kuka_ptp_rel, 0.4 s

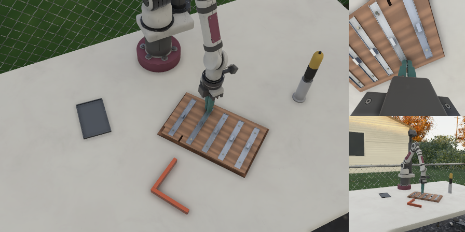R joints -9 34 124 -7 27 88, 322 49 32, -1 0 -100, -100 -6 1, 3. Camera 942 -367 1071, -51 23 -83, 42 91 0

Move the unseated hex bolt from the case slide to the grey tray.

PTP_REL {A1 0.62, A2 -1.71, A3 0.73, A4 -0.30, A5 1.14, A6 -0.91}
GRIP(4.4)
